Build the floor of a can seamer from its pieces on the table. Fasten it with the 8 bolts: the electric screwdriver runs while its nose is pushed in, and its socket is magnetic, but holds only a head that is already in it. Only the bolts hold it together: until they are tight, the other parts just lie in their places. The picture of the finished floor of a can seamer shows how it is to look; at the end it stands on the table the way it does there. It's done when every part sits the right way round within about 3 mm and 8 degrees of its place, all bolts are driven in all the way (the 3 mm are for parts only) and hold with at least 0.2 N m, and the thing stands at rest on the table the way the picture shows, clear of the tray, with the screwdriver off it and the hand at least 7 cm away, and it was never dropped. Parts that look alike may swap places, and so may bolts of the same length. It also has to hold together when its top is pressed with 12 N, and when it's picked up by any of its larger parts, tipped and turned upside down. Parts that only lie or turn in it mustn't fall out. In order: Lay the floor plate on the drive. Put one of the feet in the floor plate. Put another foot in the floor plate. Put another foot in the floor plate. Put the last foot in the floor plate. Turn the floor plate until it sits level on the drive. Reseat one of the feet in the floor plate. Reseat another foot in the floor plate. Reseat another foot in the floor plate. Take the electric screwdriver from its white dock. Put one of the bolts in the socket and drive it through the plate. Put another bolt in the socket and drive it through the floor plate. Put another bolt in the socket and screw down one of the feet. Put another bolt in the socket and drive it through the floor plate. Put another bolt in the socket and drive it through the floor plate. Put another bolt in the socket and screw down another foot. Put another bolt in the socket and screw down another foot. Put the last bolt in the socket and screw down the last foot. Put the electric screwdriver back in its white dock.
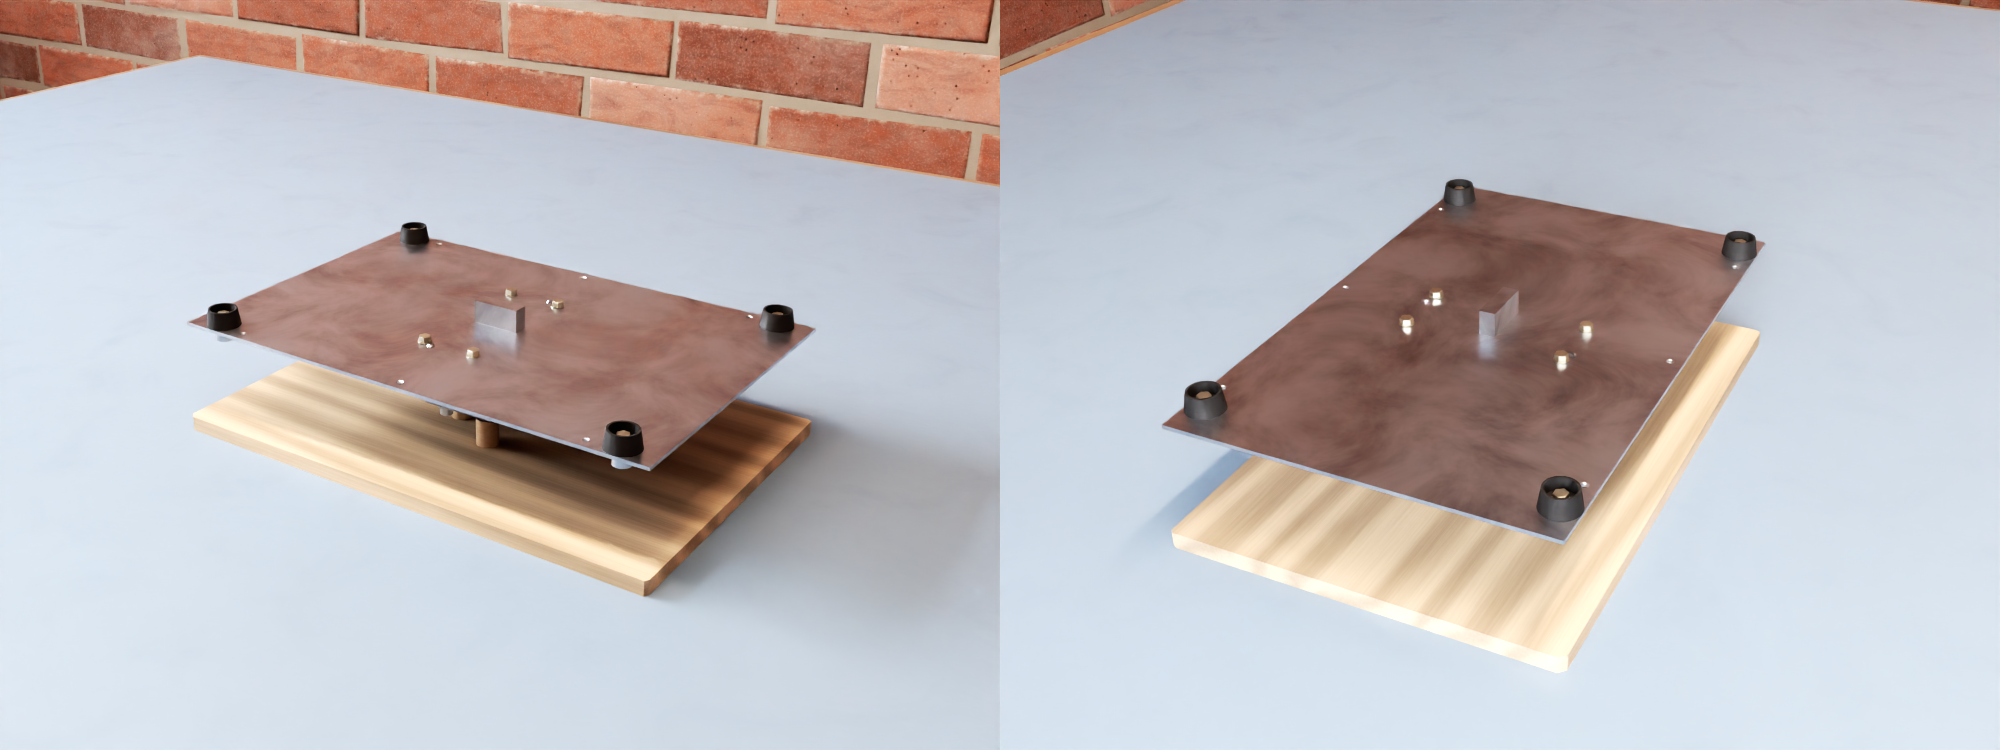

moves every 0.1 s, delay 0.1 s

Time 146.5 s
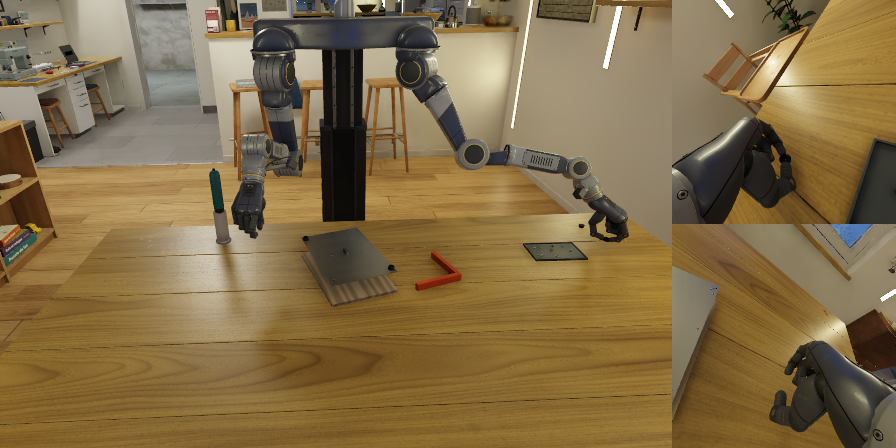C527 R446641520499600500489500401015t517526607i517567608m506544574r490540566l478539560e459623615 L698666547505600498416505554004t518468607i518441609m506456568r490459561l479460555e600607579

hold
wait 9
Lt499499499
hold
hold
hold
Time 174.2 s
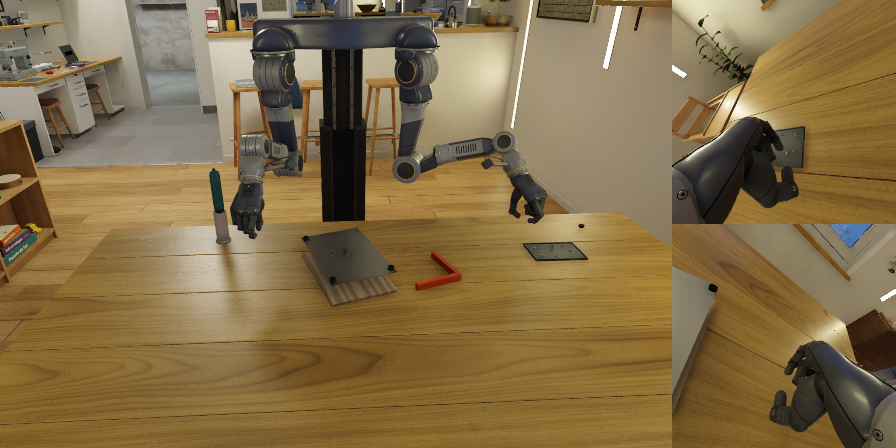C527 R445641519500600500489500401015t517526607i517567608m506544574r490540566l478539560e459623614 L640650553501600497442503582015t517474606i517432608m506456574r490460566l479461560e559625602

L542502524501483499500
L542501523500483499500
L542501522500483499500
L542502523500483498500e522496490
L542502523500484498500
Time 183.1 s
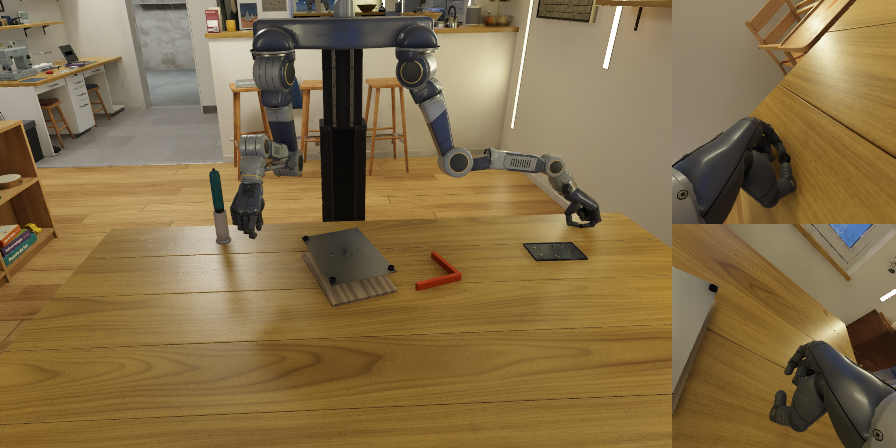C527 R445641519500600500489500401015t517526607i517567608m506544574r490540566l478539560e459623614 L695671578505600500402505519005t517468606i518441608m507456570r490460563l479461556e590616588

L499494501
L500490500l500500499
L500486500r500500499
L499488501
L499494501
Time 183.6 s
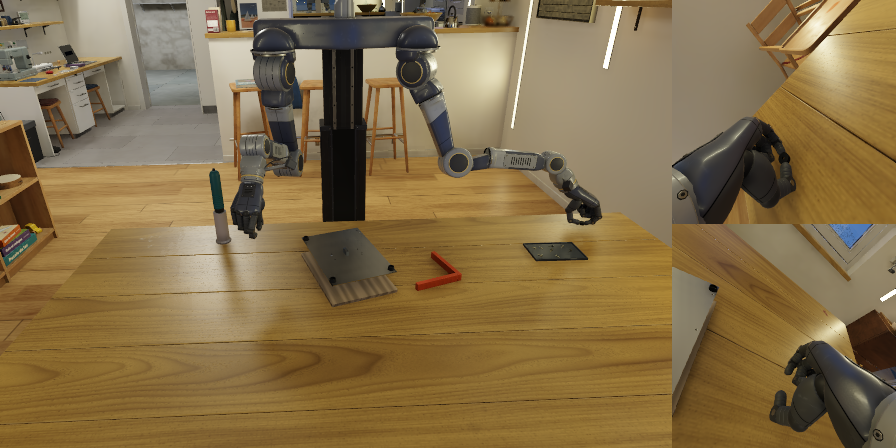C527 R445641519500600500489500401015t517526607i517567608m506544574r490540566l478539560e459623614 L695666578505600500402505519005t517468606i518440608m507456569r490459561l479460555e590616587

hold
hold
L499499501
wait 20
Lt499499499
hold
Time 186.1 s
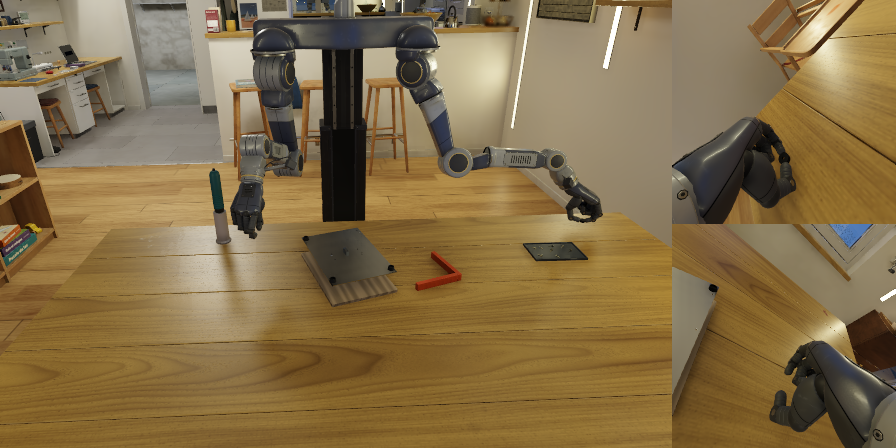C527 R445641519500600500489500401015t517526607i517567608m506544574r490540566l478539560e459623614 L695666578505600500402505519005t517468606i518440608m507456569r490459561l479460555e590616587

hold
hold
Lt500499499
hold
hold
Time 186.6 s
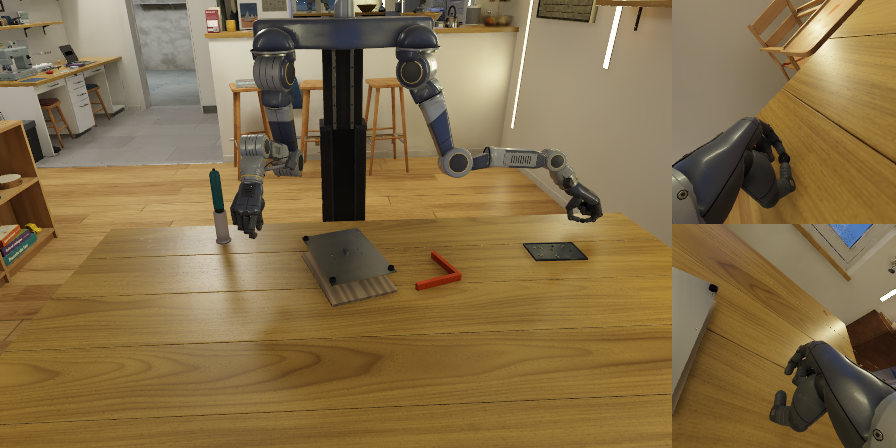C527 R445641519500600500489500401015t517526607i517567608m506544574r490540566l478539560e459623614 L695666578505600500402505519005t517468606i518440608m507456569r490459561l479460555e590616587

hold
hold
hold
R504498499501501496500 L496496498499501501500
R513494496504502487500 L488489492495503502500
R521491494506503478500 L479483486492506504500
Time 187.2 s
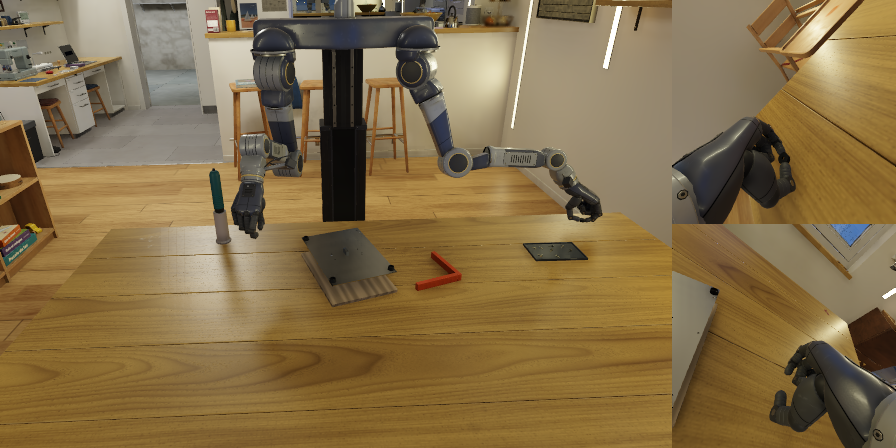C527 R448640519508600502488503401015t517526607i517567608m506544574r490540566l478539560e458624611 L693664577504600497402504521005t517468606i518440608m507456569r490459561l479460555e589616587

R526489493506504473500 L471478481489509505500
R529489492507505470500 L467476479487511506500
R530489492507505469500 L465477478487512506500
R531489492507504470500 L465478478487512506500
R532490493507504470500 L464479478486512506500
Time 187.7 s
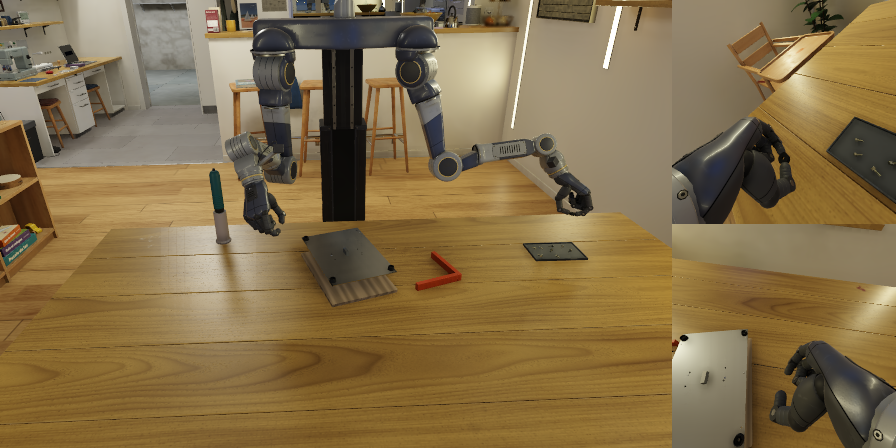C527 R467634514559580512487523404015t517526607i517567608m506544574r490540566l478539560e454625600 L675652564491597476408501539005t517468606i518440608m507456569r490459561l479460555e582620589

R532491493508504470500 L463481478486513505500
R532491493508505470500 L462483478487514504500
R532492493507505470500 L461485478487514504500
R534493493507505469500 L460486478487515504500
R534493493507505470500 L460487479487515504500
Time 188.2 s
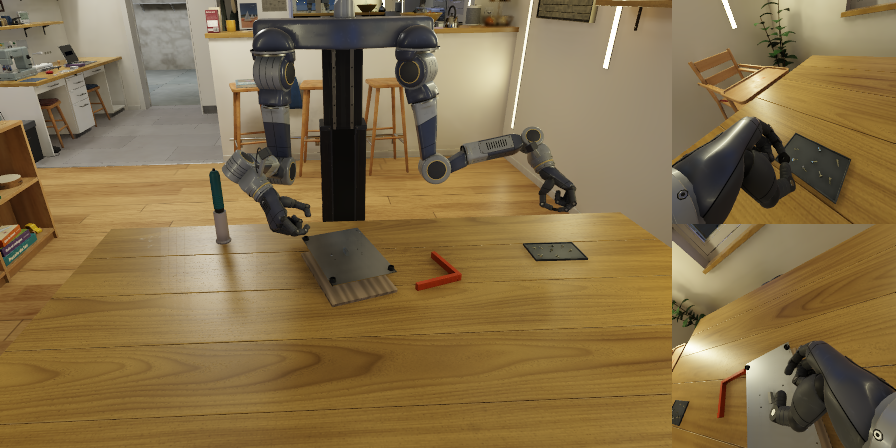C527 R486628510593533514499542409015t517526607i517567608m506544574r490540566l478539560e454625600 L654643551476588458421507560005t517468606i518440608m507456569r490459561l479460555e574622592

R534493494507505470500 L459489480487515503500
R532494495506505472500 L458491480487515503500
R527495496505504477500 L458492481488515503500
R518496497504503485500 L457494482488515503500
R508498499502501493500 L457495481488516502500
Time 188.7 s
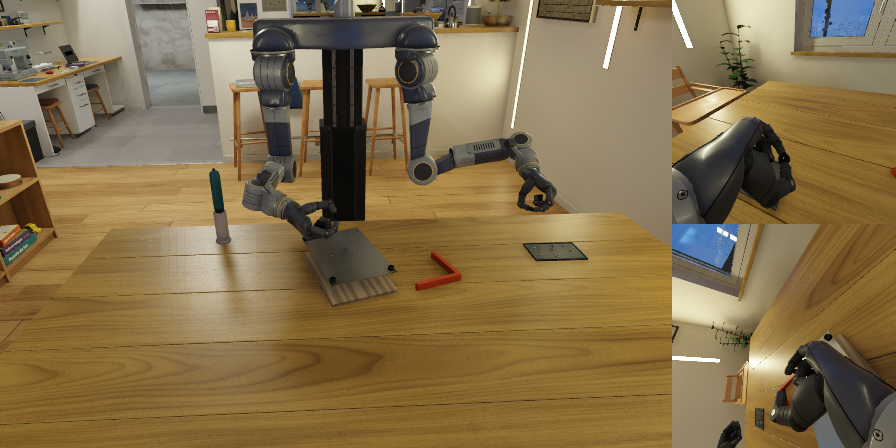C527 R502623506599488508513549414015t517526607i517567608m506544574r490540566l478539560e454625603 L631638540458575449440519577005t517468606i518440608m507456569r490459561l479460555e565624597

L457496481488516502500
L457496483488515503500
L456496484488515503500
L455497485488515502500
L455499486488514502500
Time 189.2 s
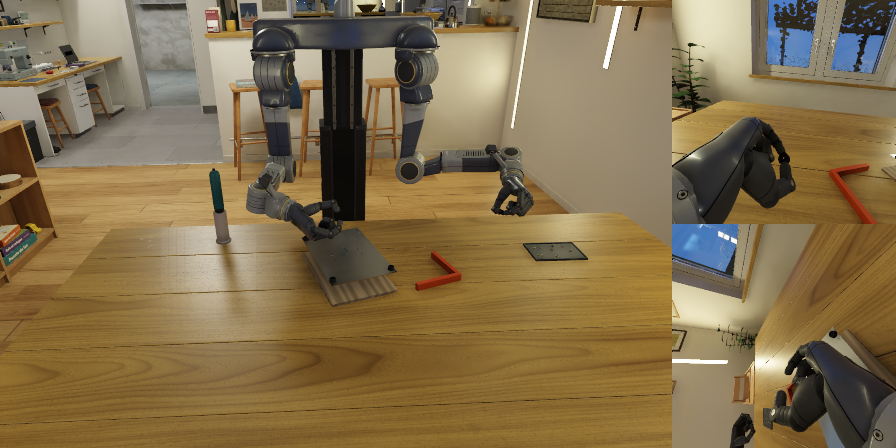C527 R503623506599486508514549414015t517526607i517567608m506544574r490540566l478539560e454625603 L606636530441562449463535586005t517468606i518440608m507456569r490459561l479460555e558625603

L455498486489514503500
L455497486489514503500
L454498486489514503500
L454499486489514503500
L454497487489513503500
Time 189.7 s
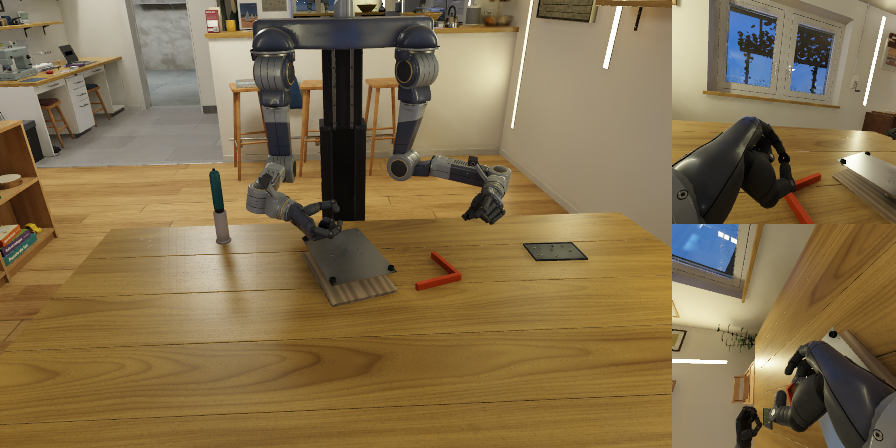C527 R502623506599486508514549414015t517526607i517567608m506544574r490540566l478539560e454625603 L581635522425549455484552584005t517468606i518440608m507456569r490459561l479460555e554624609

L454497488490513503500
L454497489490512503500
L455496489490512504500
L455496489490512504500
L455495489491511504500
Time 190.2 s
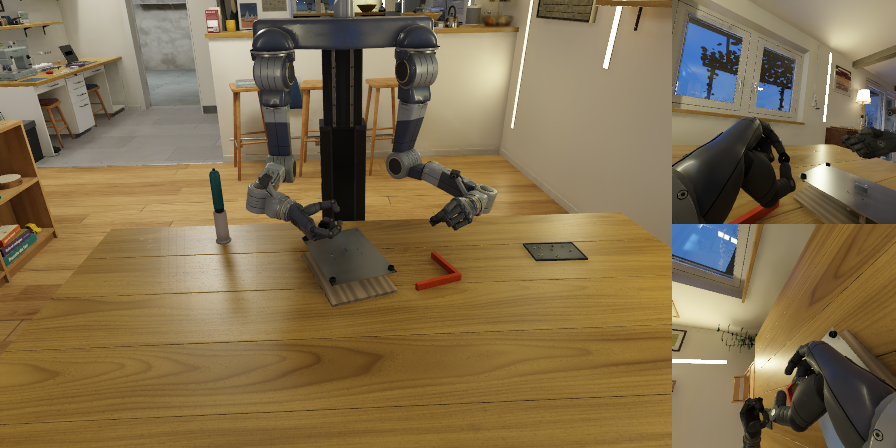C527 R502623506599486508514549414015t517526607i517567608m506544574r490540566l478539560e454625603 L555633516413536467499566575005t517468606i518440608m507456569r490459561l479460555e555624610

L454494490491511504500
L454492491491510504500
L454491490491509505500
L454491491492509505500
L454490491492509504500
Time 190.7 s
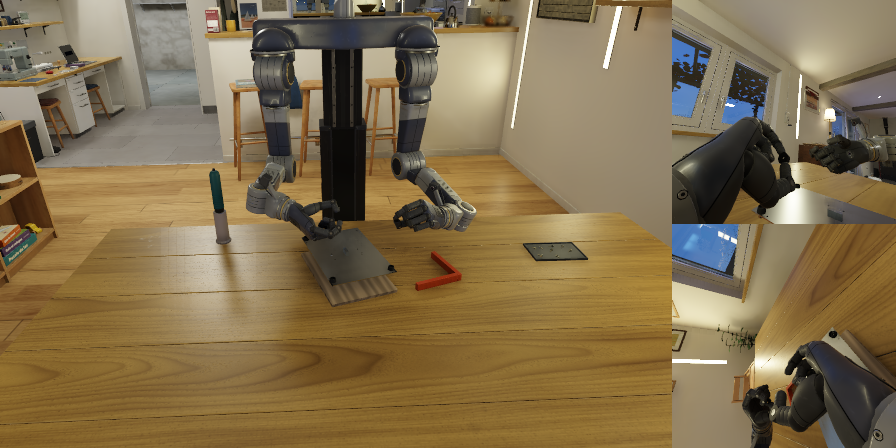C527 R502623506599486508514549414015t517526607i517567608m506544574r490540566l478539560e454625603 L529628511405524480506578563005t517468606i518440608m507456569r490459561l479460555e559625606

L454489491492509504500
L455487492493508504500
L460488494494506504500
L469490496495505503500
L481493497497503502500
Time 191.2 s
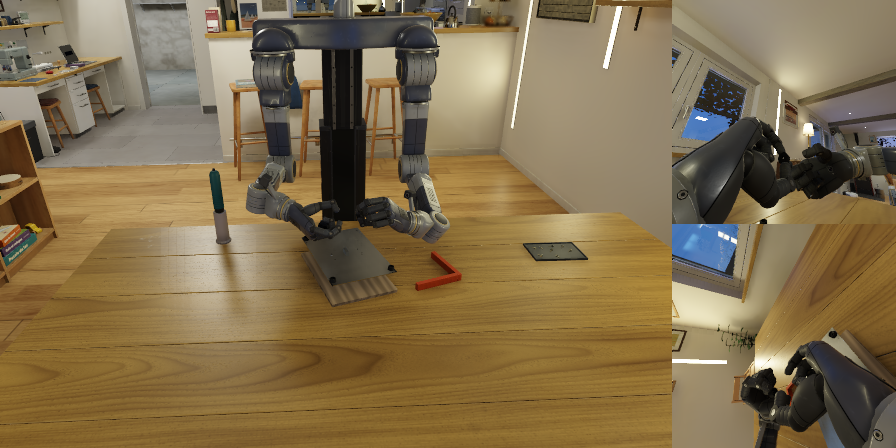C527 R502623506599486508514549414015t517526607i517567608m506544574r490540566l478539560e454625604 L507622507402515491508585552005t517468606i518440608m507456569r490459561l479460555e561624597

L492496499
Lt500499500
hold
hold
hold
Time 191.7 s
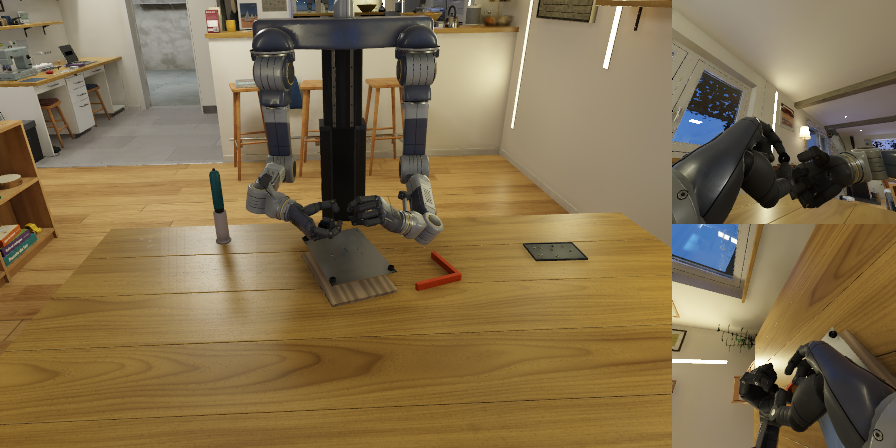C527 R502623506599486508514549414015t517526607i517567608m506544574r490540566l478539560e454625604 L505621506401514492508586551005t517468607i518440608m507456569r490459561l479460555e561624596

hold
hold
hold
hold
hold
Lt500499499
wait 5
R507499502500499498500
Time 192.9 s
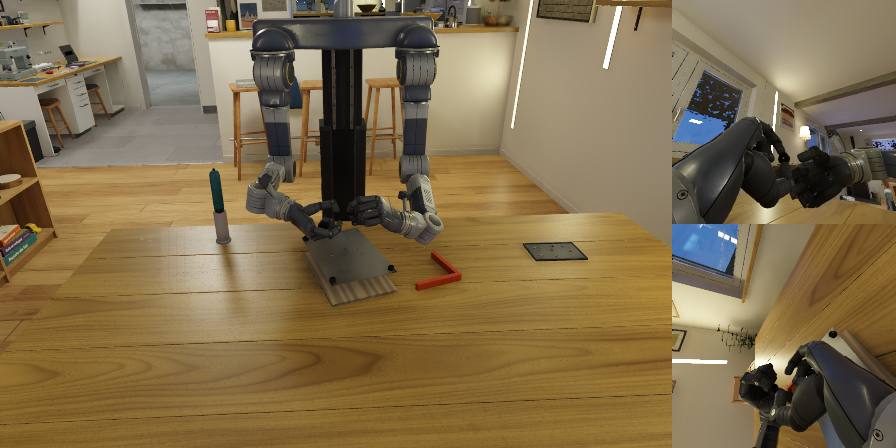C527 R502623506599486508514549414015t517526607i517567608m506544574r490540566l478539560e454625603 L505621506401514492508586551005t517468606i518440608m507456569r490459561l479460555e561624596

R515497504500498495500
R516496504
R512497503500500498500
R507498502
hold
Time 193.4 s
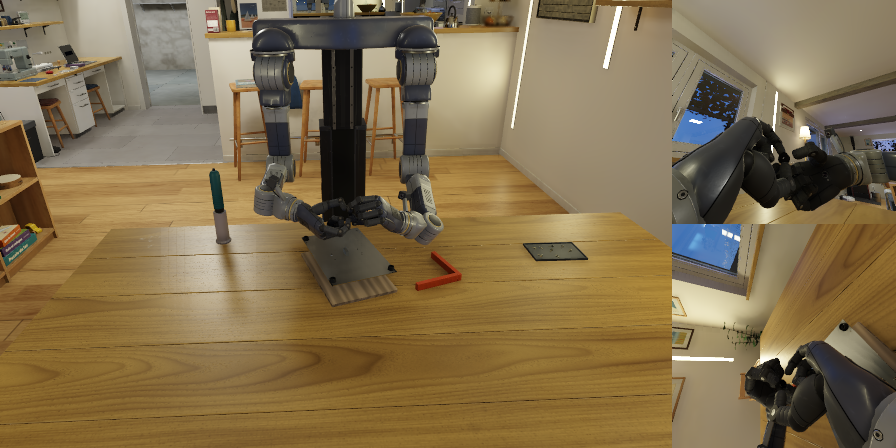C527 R509621507598481510518549414015t517526607i517567608m506544574r490540566l478539560e454625604 L505621506401514492508586551005t517468606i518440608m507456569r490459561l479460555e561624596

hold
Rt500503500i500496500 L500500501
Rt500505500i501495500
Ri501495500
Rt500503500i501495500
Rt500502500i500495500
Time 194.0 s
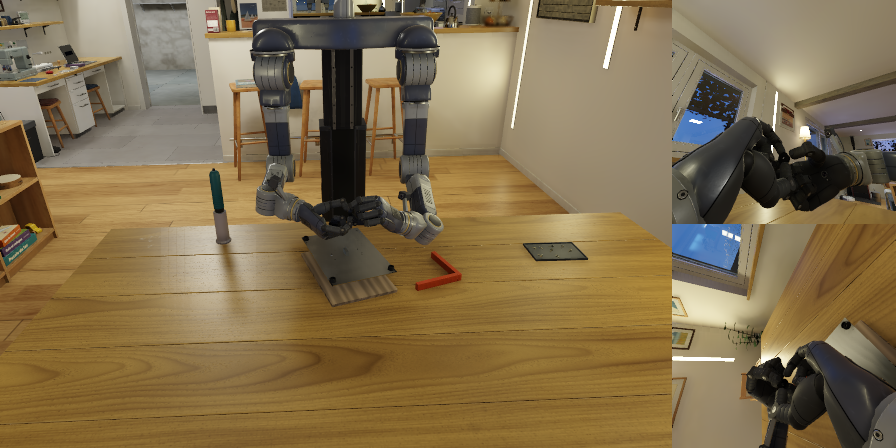C527 R509621507598481510518549414008t517530607i518562608m507544574r490540566l478539560e454625604 L505621506401514492508586551005t517468606i518440608m507456569r490459561l479460555e561624596

Rt500502500i500495500
Rt500503500i500495500
Rt500500499i500499499
Rt500501498i500498498m500500498r500501498l501500498
Rm500500497r500500497
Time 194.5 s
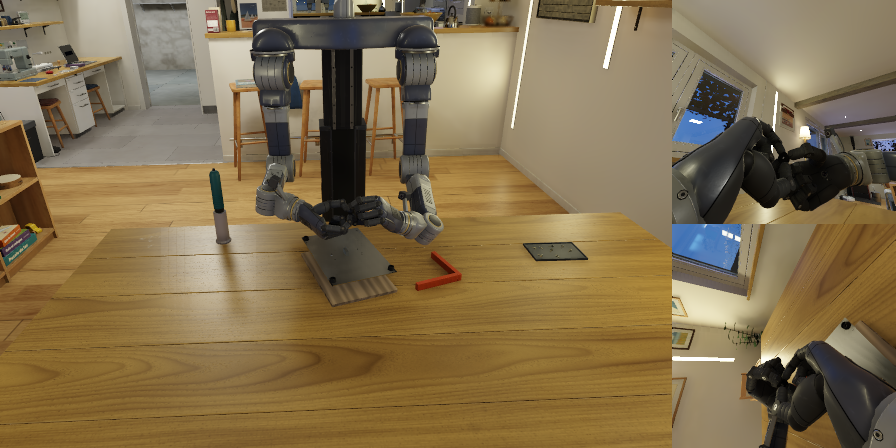C527 R509621507598481510518549414005t517531607i518558608m507544574r490540566l478539560e454625604 L505621506401514492508586551005t517468606i518440608m507456569r490459561l479460555e561624596

Rt501503499i501497499m500500497l501500497
Rm500500497r500500497
Rm500500497l500501498
Rt500502499i500496498m500500497r500501498
R500499501
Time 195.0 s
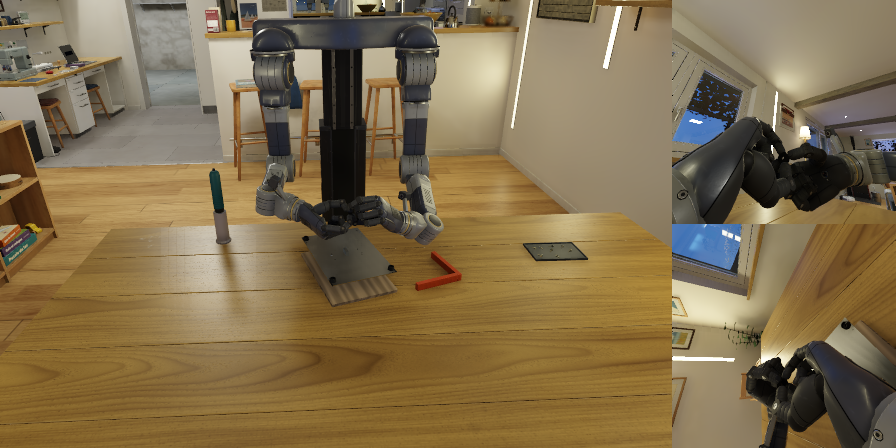C527 R509621507598481510518549414004t518532607i519559608m507544570r490540562l479540556e454625604 L505621506401514492508586551004t517468606i518440608m507456569r490459561l479460555e561624596

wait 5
Rr500500499
hold
hold
hold
Li500502499
L501499501i500501500
L504499501t500501500i500499500
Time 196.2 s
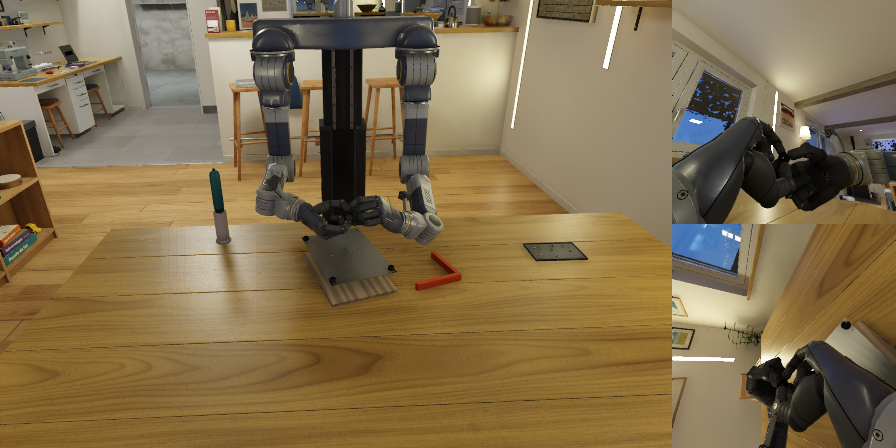C527 R509621507598481510518549414004t518532607i518559608m507544568r490541561l479540555e454625604 L505621506401514492508586551005t517468606i518440608m507456569r490459561l479460555e561624596

L510498502t500503500i500497500
L520497503500500499500t500505501i500496499
L532496505501498497500t500506501i499494499m500500501r500500501l500500501
L540498507504495494500t500503500m500500503r500500502l500500502
L542502510509491488500m500500504r500501504l500501504
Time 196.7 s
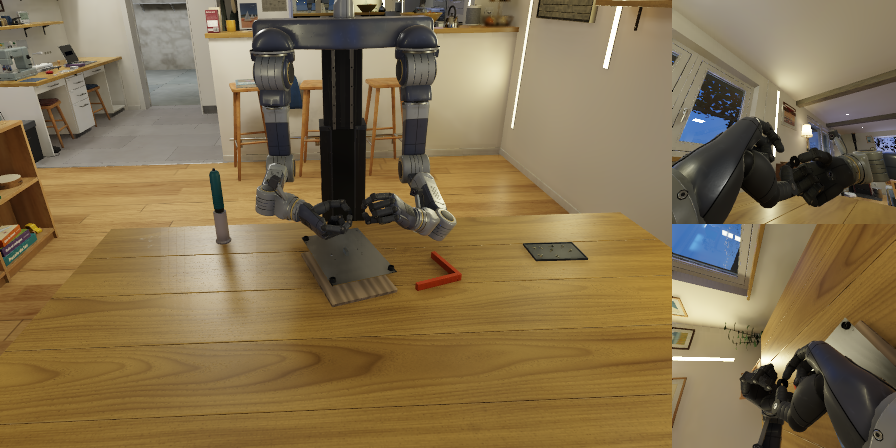C527 R509621507598481510518549414004t518532607i518559608m507544568r490541561l479540555e454625604 L518621508403519489510584554014t517474607i517434607m507456570r490459561l479460556e561625600

R496501502499499501500 L540506512513487483500m500500504
R488504504496498504500 L536508513515485481500r500500503
R484506507492495508500 L532509512516484480500l500500501
R490507513487490514500 L531509511516483480500
R498508517483487519500t499502498 L531510511516483480500
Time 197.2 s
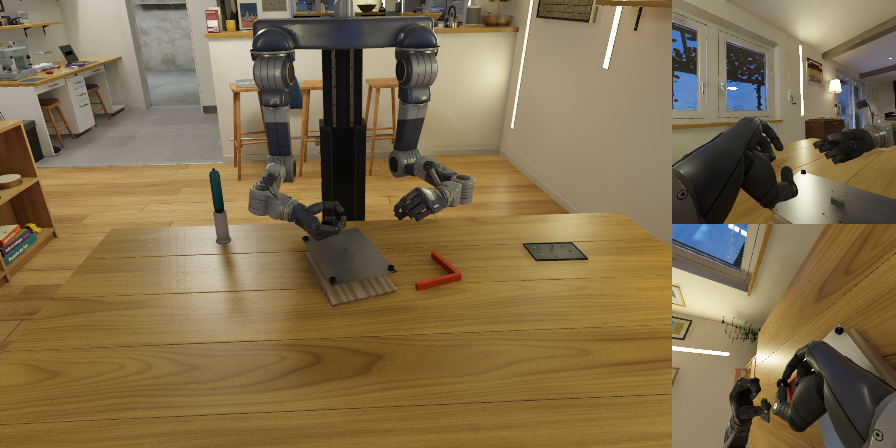C527 R504624511598495519519541411004t518532607i518559608m507544568r490541561l479540555e454625603 L539627513422556474517560578014t517474606i517433607m507456574r490459565l479461559e555624615

R504508520481486521500 L530511511516484479500m500500501
R507508521481486522500 L529511511516485479500
R508508522481486522500 L530511511515484479500
R507508522481486521500t500501499 L530511511515484479500
R507508523481486521500 L529511510516484479500
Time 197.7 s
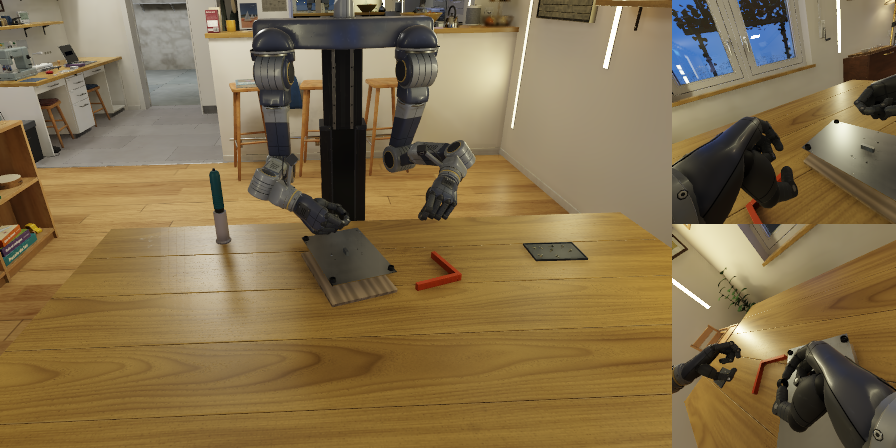C527 R507631522583543536532518407004t517532607i518559608m507544568r490541561l479540555e454625604 L557634519458588476507529595014t517474606i517433607m507456574r490459566l479461559e552623622

R508508523481486521500 L529512509516484479500
R508508523481486521500 L529512509516484479500
R508509524481486521500 L527511509515485481500
R509509524481486521500 L523509508512488484500
R509509524481486521500 L516507506509491488500
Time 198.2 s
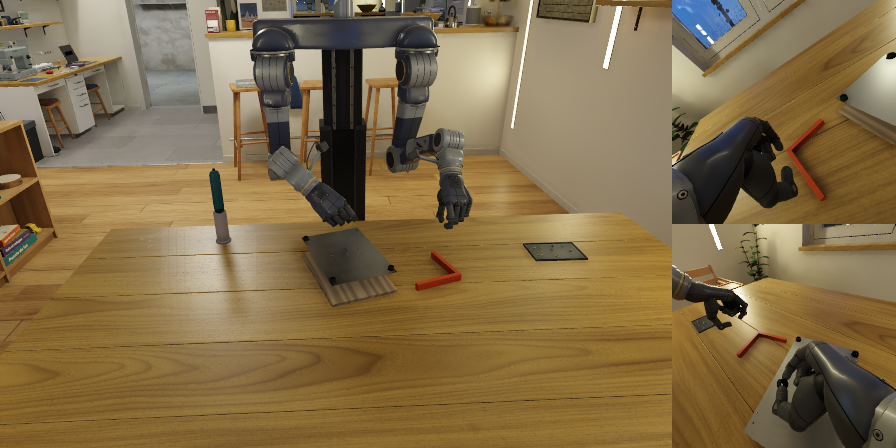C527 R510638535547583531552502415004t518532607i518558608m507544568r490541561l479540555e454624610 L573640524496600496485503599014t517474606i517433607m507456574r490459566l479461559e555623619

R508510524481486521500 L508503503
R508511525481486521500
R508513525481487521500e494495522
R507516523483488518500
R505520516488491513500
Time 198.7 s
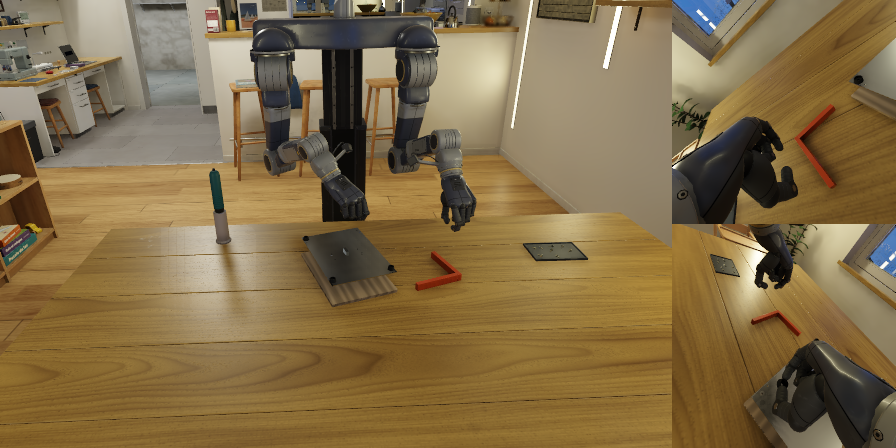C527 R513645546507600505572499431004t518532607i518558608m507544568r490541561l479540555e451622621 L575641525501600500481500598014t517474606i517433607m507456574r490459566l479461559e556623618

R503521509493495508500
R501517504
R500510501
hold
hold
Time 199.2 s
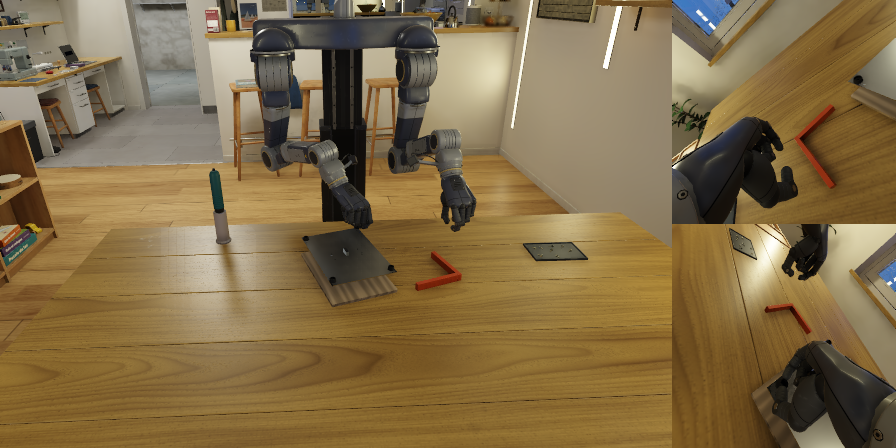C527 R513653548500600499575500434004t518532607i518558608m507544568r490541561l479540555e449620625 L575641525501600500481500598014t517474606i517433607m507456574r490459566l479461559e556623618

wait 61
Ri501496498
hold
hold
hold
hold
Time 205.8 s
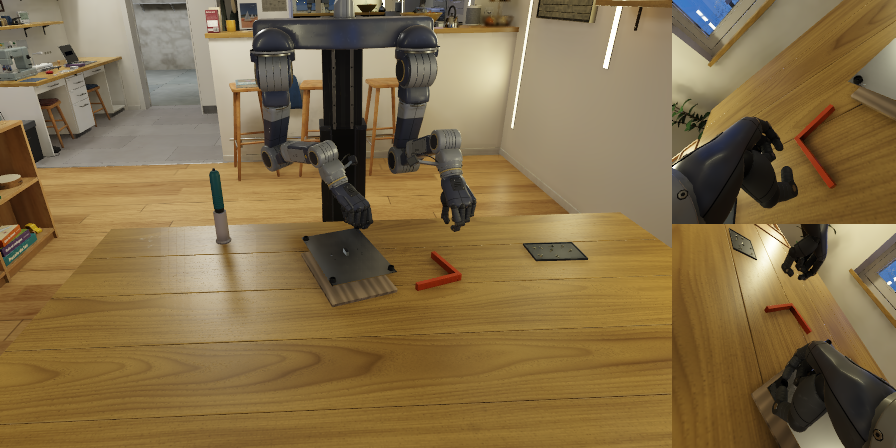C527 R513653548500600499575500434004t518532607i519558608m507544568r490541561l479540555e449620625 L575641525501600500481500598014t517474606i517433607m507456574r490459566l479461559e556623618

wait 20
R500500501
R499503501
R499506501501500500500
R499506501
R499504500i501497498
R500502501t500501500i500499500
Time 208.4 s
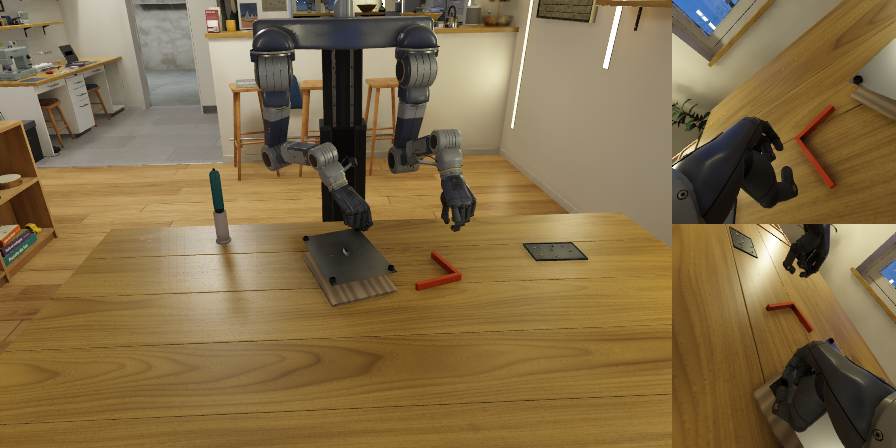C527 R513655548500600500575500434004t518532607i519558608m507544568r490541561l479540555e449620626 L575641525501600500481500598014t517474606i517433607m507456574r490459566l479461559e556623618

Rt500499500i500501500
Rt500497500i499502500
Rt500496500i500504500
Rt500495501i500505500
Rt499496500i499508500m500500503r500500503l500499502
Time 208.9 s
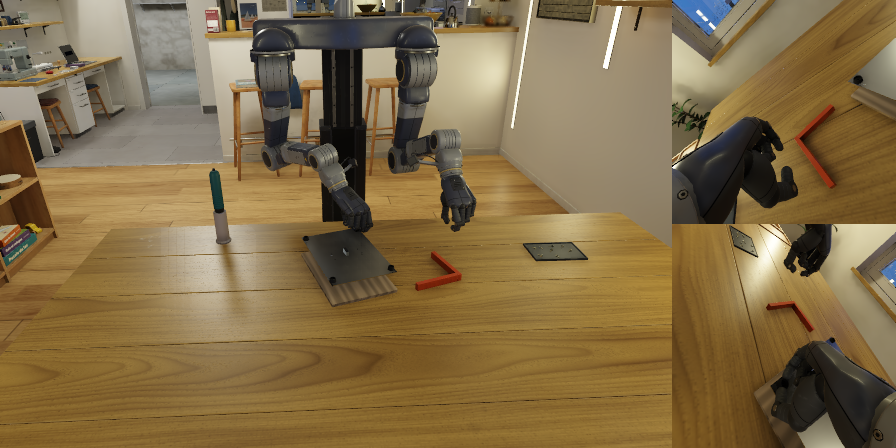C527 R513655548500600500575500434009t518529607i518561608m507544568r490541560l479540555e449620626 L575641525501600500481500598014t517474606i517433607m507456574r490459566l479461559e556623618

Rm500500504r500499504l500499503
Rt500500499i499503500m500500505r500499504
Rr500500503l500500502
R499498500
R497489500l500500501
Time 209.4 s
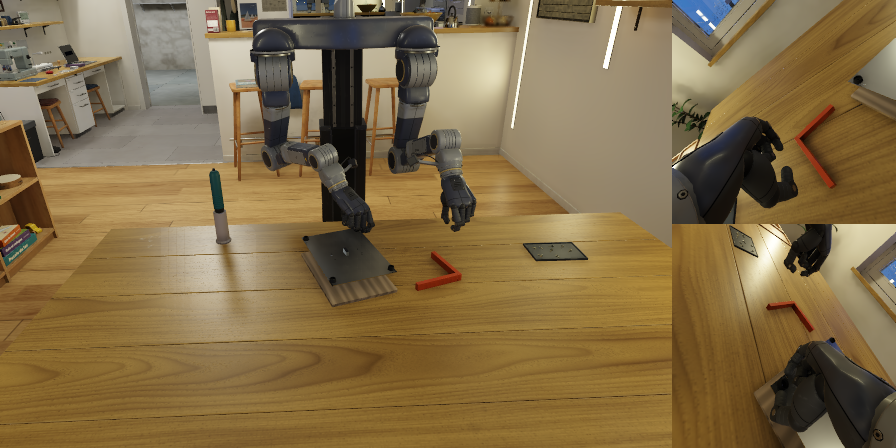C527 R513655548500600500575500434014t517526607i517567608m507544573r490540565l479539559e449620626 L575641525501600500481500598014t517474606i517433607m507456574r490459566l479461559e556623618

R495481499
R493480498
R492483498
R495490499m500500501
hold
